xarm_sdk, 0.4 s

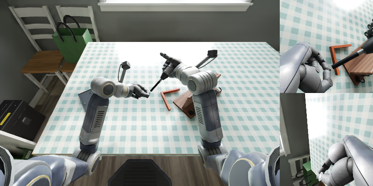R 571 -113 262, 73 67 10, 48 -40 -78, 0, tips 16 21 124, 21 27 114, 7 42 75, -10 38 74, -22 37 73. L 437 -48 143, -17 -87 -46, -86 -10 50, 0, tips 18 -39 106, 19 -51 107, 7 -44 67, -10 -42 59, -22 -41 54. Base. Head 0 53. Camera 107 0 597, 60 0 -80, 0 -100 0
right.set_servo_cartesian([570.8, -113.1, 262.2, -82.4, -38.0, -52.3])
right.set_gripper_position(0)
right.move_thumb(15.5, 21.4, 123.8)
right.move_index(21.2, 26.7, 113.6)
right.move_middle(6.5, 41.7, 75.3)
right.move_ring(-9.7, 37.8, 74.1)
right.move_little(-22.1, 36.7, 72.8)
left.set_servo_cartesian([436.8, -47.9, 143.1, 132.5, -47.0, -44.9])
left.set_gripper_position(0)
left.move_thumb(17.8, -38.5, 105.6)
left.move_index(19.2, -51.3, 107.2)
left.move_middle(6.7, -43.8, 66.7)
left.move_ring(-10.0, -41.9, 59.2)
left.move_little(-21.5, -40.6, 53.8)
base.move(0.0, 0.0, 0.0)
head.move(0.0, 53.0)

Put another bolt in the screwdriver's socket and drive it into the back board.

right.set_servo_cartesian([568.4, -111.5, 260.6, -82.9, -37.8, -52.0])
right.move_thumb(24.4, 47.8, 116.0)
right.move_index(24.5, 11.8, 100.2)
right.move_middle(6.8, 42.0, 71.6)
right.move_ring(-9.9, 40.1, 66.3)
right.move_little(-21.1, 39.3, 59.6)
left.set_servo_cartesian([436.6, -48.1, 143.0, 132.5, -47.0, -44.9])
left.move_thumb(17.9, -41.0, 104.6)
left.move_index(19.3, -49.3, 105.8)
left.move_middle(6.6, -43.7, 66.6)
left.move_ring(-9.7, -41.6, 58.5)
left.move_little(-21.1, -40.3, 54.2)
